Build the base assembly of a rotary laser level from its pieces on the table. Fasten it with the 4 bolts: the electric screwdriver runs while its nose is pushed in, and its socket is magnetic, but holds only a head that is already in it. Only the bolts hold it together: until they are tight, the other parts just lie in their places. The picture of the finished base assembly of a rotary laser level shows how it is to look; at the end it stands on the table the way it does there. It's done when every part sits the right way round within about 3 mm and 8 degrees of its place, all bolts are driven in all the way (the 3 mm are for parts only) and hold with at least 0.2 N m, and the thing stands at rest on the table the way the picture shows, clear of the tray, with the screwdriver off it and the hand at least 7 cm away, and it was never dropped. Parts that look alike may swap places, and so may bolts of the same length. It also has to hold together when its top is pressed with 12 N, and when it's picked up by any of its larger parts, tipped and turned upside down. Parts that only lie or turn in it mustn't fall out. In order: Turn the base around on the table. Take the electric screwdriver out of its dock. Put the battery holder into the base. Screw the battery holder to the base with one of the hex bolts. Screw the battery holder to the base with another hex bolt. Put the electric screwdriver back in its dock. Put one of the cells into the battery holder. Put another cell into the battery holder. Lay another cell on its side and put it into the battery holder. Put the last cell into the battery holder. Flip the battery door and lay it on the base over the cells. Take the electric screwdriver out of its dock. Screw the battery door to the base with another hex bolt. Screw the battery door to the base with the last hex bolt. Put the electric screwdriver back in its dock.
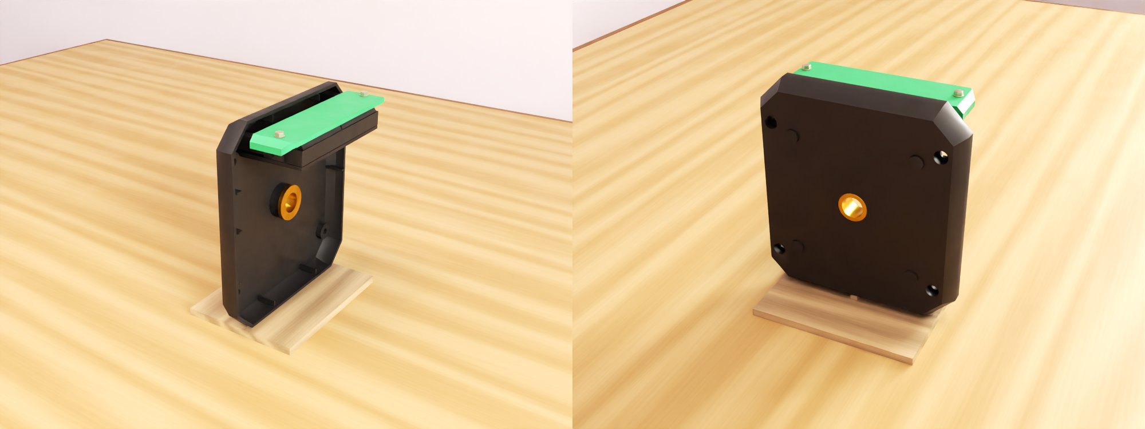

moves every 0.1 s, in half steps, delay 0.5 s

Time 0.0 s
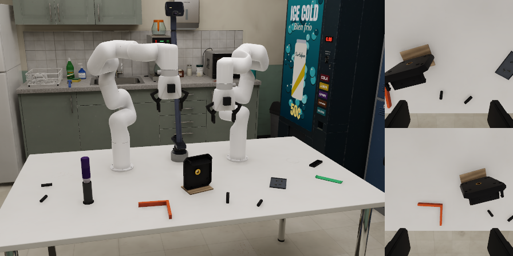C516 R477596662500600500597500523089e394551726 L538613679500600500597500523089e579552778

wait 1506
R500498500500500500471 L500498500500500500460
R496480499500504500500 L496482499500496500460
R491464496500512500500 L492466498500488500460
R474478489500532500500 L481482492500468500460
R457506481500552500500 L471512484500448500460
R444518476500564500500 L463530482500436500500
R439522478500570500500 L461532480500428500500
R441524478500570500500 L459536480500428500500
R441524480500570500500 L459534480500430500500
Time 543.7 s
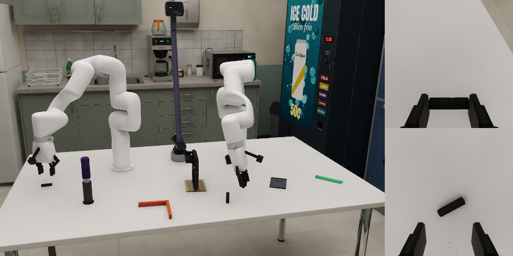C516 R327674667500600500407500538056e395551718 L556666637524597490469498405048e554557736

R498498498500570500500 L425444546506486509500
R498498500500570500500 L425444546506486509500
R498498500500570500500 L420446545507484507500
R500500500500570500500 L421454545507484507500
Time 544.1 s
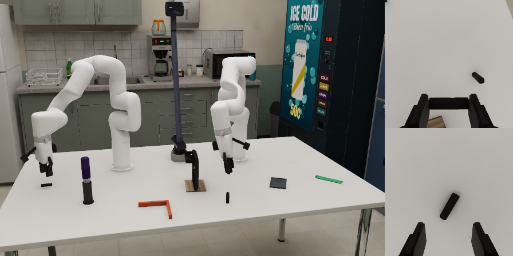C516 R327674667500600500435500576056e395551718 L543656646519598495478499402048e557554743

R500500500500570500500 L416468552508484510500
R498500500500570500500 L416480554508484510500
R498498500500570500500 L421490556509484508500
R500498500500570500500 L429496549507486507500
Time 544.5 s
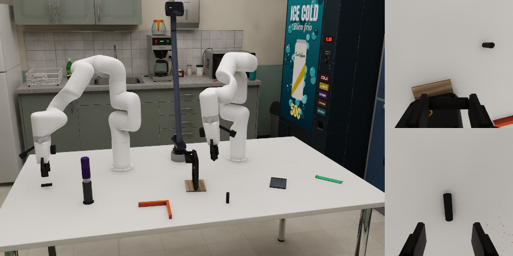C516 R327673666500600500483500599056e395551717 L526644656512599500489501401048e559552750

R500500498500570500500 L437506540505488507500
R500500498500570498500 L451518531505490505500
R498500500500568500500 L474530517
R498502500500564500500 L493534505
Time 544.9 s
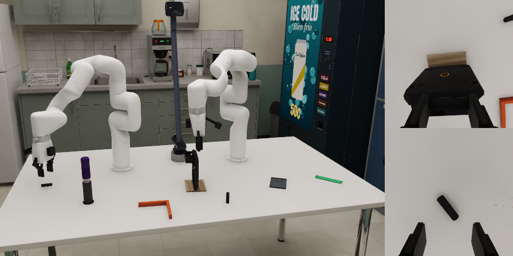C516 R327673666500600501542499591056e395551717 L506637669505600507502507400048e559551753

R500514498500552500500 L498518500500500502500
R498524498500538500500
R500536500500520500500
R500534500
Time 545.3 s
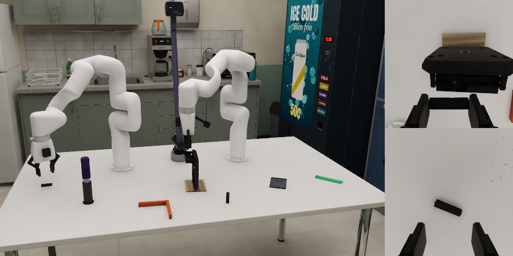C516 R327673666501600501579499562056e395551717 L496640676501599510509510401048e557552753

R502520500 L500500500
R498504500
R500500502500500500500
hold
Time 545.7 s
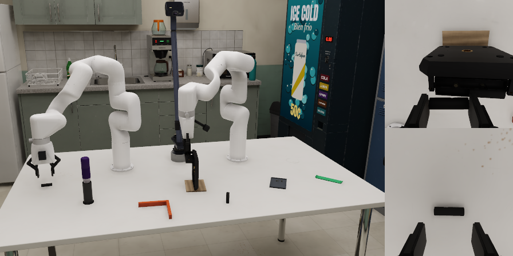C516 R326678666500600501595499530056e393552713 L496643676500599510509510401048e557552752

R500500500
hold
hold
hold
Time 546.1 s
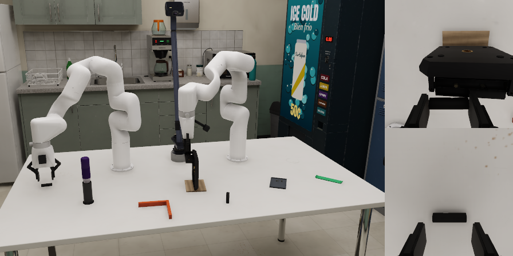C516 R326681666500600501595499530056e392553711 L496643676500599510509510401048e557552752

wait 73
L500504500
L500512500
L500518500500500502500
L500516500
L498510498
L501508496
L501506496
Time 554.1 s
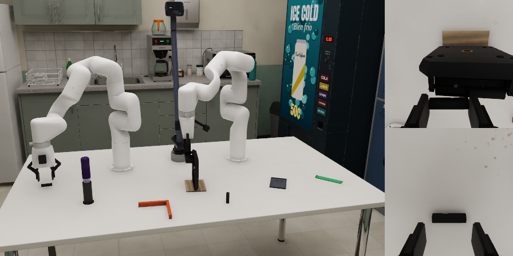C516 R327681666501600501595499530056e392553711 L496643676500599510509510401048e557552752

L501506496498500500500
L500504498496500499500
L500504502494500499500
L498502502492500498500
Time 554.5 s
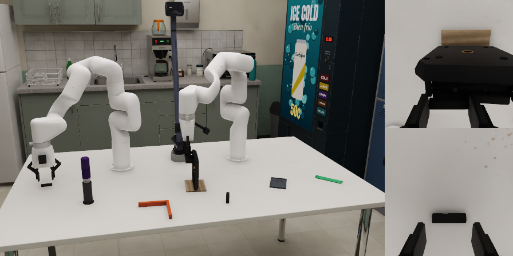C516 R327681666501600501595499530056e392553711 L496646676499600510509510401048e556552752

L500504502492500498500
L500504502492500500500
L500504500494500501500
L500502500496500499500
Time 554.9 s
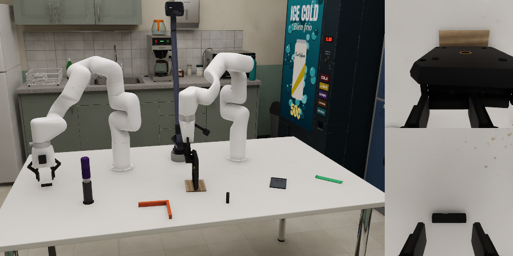C516 R327681666501600501595499530056e392553711 L496648675500600508509508401048e556552752

L502502500
hold
hold
hold
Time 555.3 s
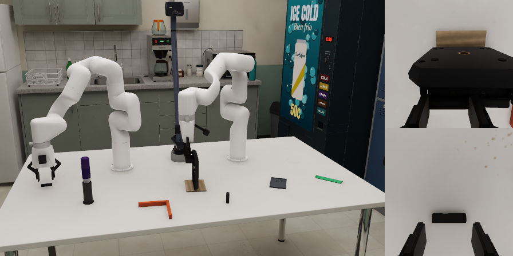C516 R327681666501600501595499530056e392553711 L496649675500600503509503400048e557552753

hold
hold
hold
hold
hold
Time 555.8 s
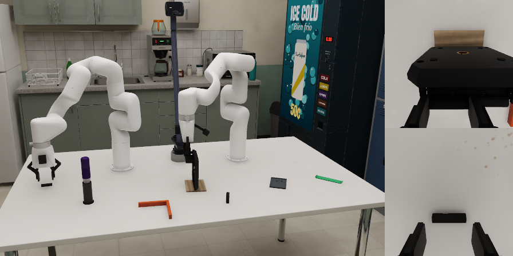C516 R327681666501600501595499530056e392553711 L496649675501600501509501400048e557551754

hold
hold
hold
hold
hold
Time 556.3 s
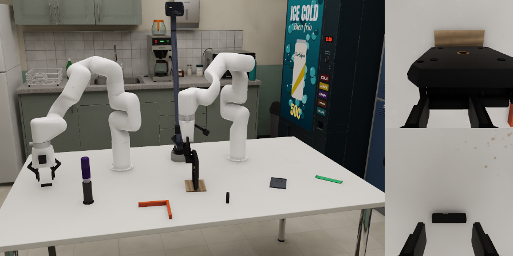C516 R327681666501600501595499530056e392553711 L496649675501600501509501400048e557551754

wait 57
L500502500500500500514
L500502500500500500506
hold
hold
hold
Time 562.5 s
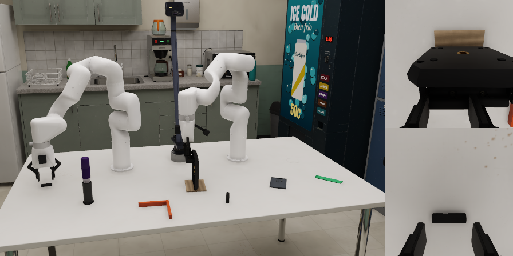C516 R327681666501600501595499530056e392553711 L496649675501600501509501400048e557551754

hold
hold
hold
hold
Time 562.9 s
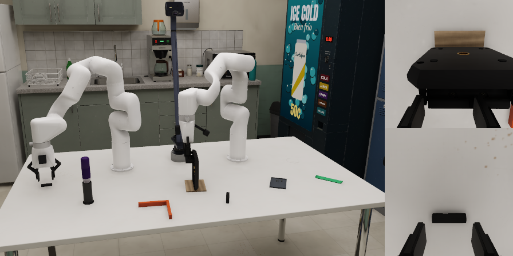C516 R327681666501600501595499530056e392553711 L496649675501600501509501400056e557551753

hold
hold
hold
hold
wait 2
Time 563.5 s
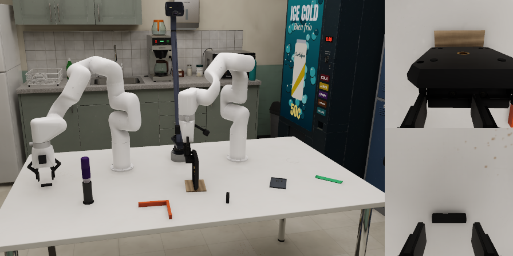C516 R327681666501600501595499530056e392553711 L496649675501600502509501400054e557551753

hold
hold
hold
hold
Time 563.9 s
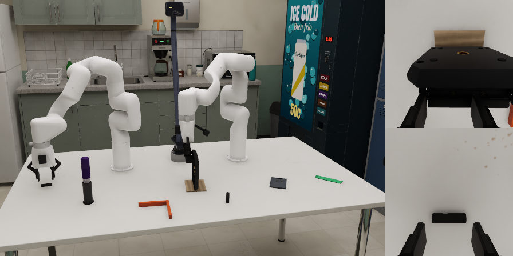C516 R327681666501600501595499530056e392553711 L496649675501600502509501400054e557551753

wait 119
L500490498
L500468498498502500500
L504456493498514498480
L512466482501536494500
L522484472504554491500
L525492468504564491500
L527496467506568489500
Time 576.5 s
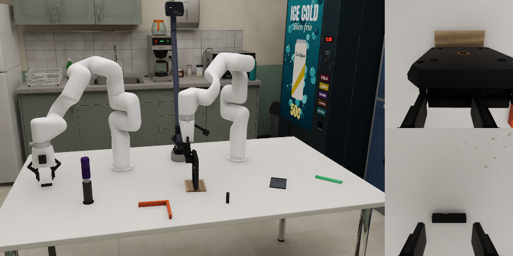C516 R327681666501600501595499530056e392553711 L496648675501600502509502400054e557551754

L529498465506566489500
L528498465508566489500
L528496465508568489500
L525498466510566490500
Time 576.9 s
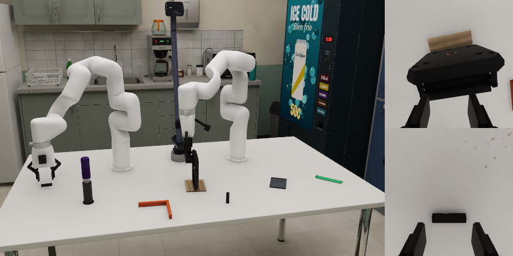C516 R327681666501600501595499530056e392553711 L498641672505600501485502401042e558551753

L524496464512568490500
L526500464515566489500
L526496464514566491500
L525498466514566491500
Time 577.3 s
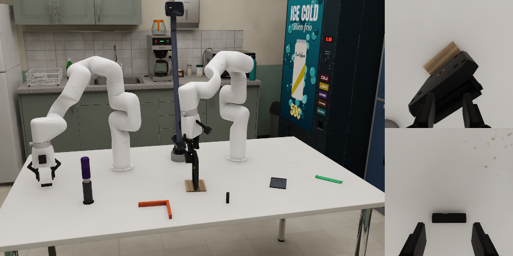C516 R327681666500600501595499530056e392553711 L505640664513599502438509422034e555553749

L528498465516566489500e482510480
L527498467518564489500
L528496465520566490500
L526498464520566490500
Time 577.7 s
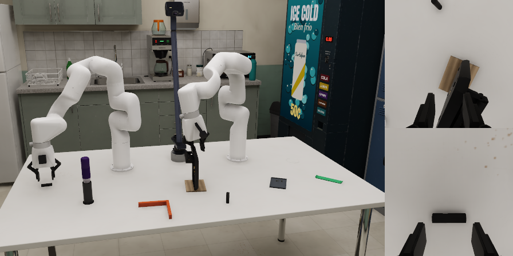C516 R327681666500600501595499530056e392553711 L511640655522597502408522469034e551555743

L523502468522564490500
L528504465525562489500
L528512465525562489500
L526526464527562489500
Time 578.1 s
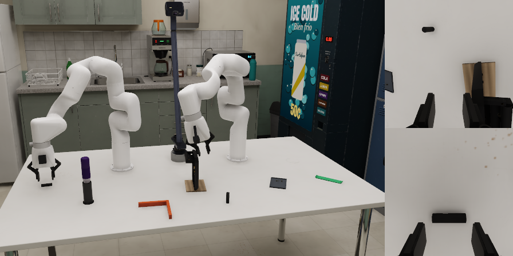C516 R327681666500600501595499530056e392553711 L516639649529596502405529514034e548557739

L526534464528562491500
L525544466528560491500
L523556466529560489500
L520570471526552491500
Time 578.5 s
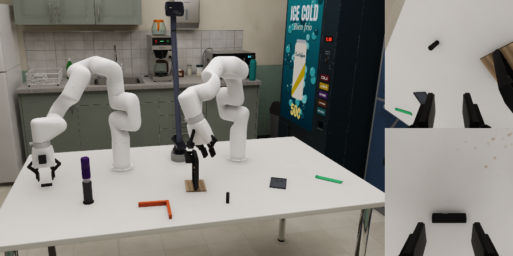C516 R327681666500600501595499530056e392553711 L523640640538592502430528566034e546561732

L515584476520538494500
L513584484511522496500
L513578495507514497500
L517564497
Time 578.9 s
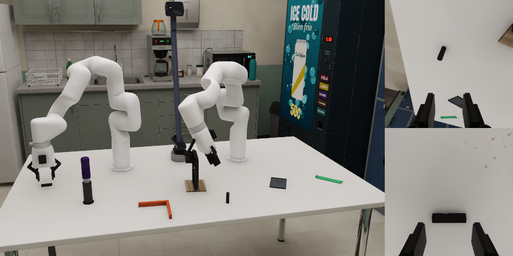C516 R327681666500600501595499530056e392553711 L527646633545589502465516592034e544565726

L521548498500502500500
L518536500
hold
hold
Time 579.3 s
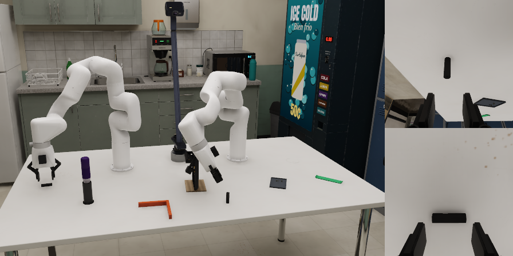C516 R327681666500600501595499530056e392553711 L531663628550587502494501600034e542572718

L498498500
hold
hold
hold
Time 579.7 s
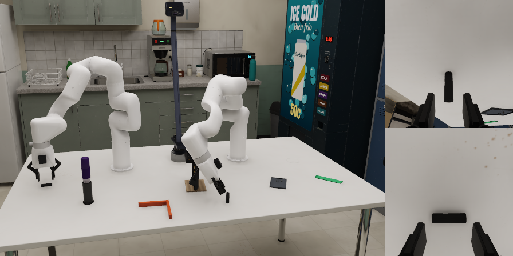C516 R327681666501600501595499530056e392553711 L535675628551586502497499600034e542575715

hold
hold
hold
hold
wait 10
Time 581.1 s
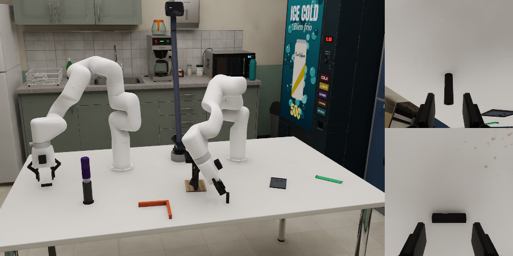C516 R327681666501600501595499530056e392553711 L535675628550586501497500600034e542575715

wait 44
L502504500500500500492
L510518500
L518532502
L520534502
L513524498
L506512499
hold
hold
L500498500500500500481
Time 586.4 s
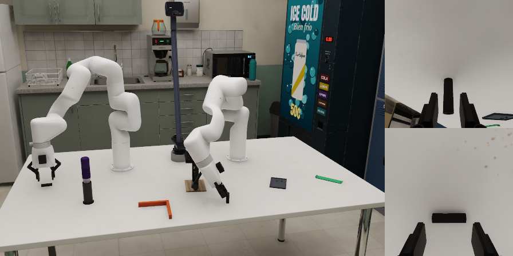C516 R327681666501600501595499530056e392553711 L538680628551586502497500600026e542576714

hold
hold
hold
hold
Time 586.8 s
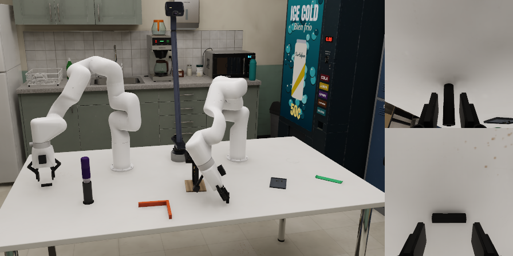C516 R327681666501600501595499530056e392553711 L539682628550586501497500600026e543576713

hold
hold
hold
hold
hold
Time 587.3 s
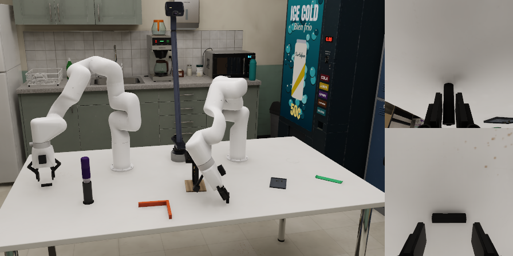C516 R327681666501600501595499530056e392553711 L539682628551586502497500600014e543576713

hold
hold
hold
hold
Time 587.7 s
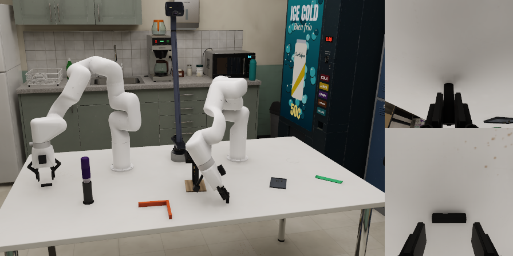C516 R327681666501600501595499530056e392553711 L539682628551586502497500600013e543576713

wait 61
L500498500
L500496500
L500494500
L500492500
L500490500500500502500
L500492500500500508500e502490509
L502494500499500514500
L506494501500500520500
L506492499499500526500
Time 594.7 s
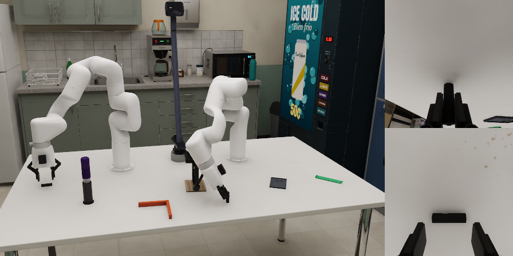C516 R327681666501600501595499530056e392553711 L539681628551586502497500600013e543576713

L506494499500500531500
L506498501500500533500
L508498500500500533500
L508498500500500533500
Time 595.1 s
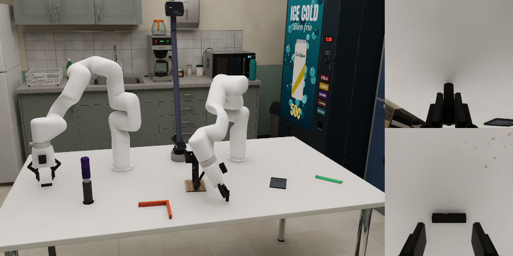C516 R327681666501600501595499530056e392553711 L539680628544590501498500600013e544574715

L506498501499500535500
L508500502499500535500
L508502500499500535500
L506502499499500535500
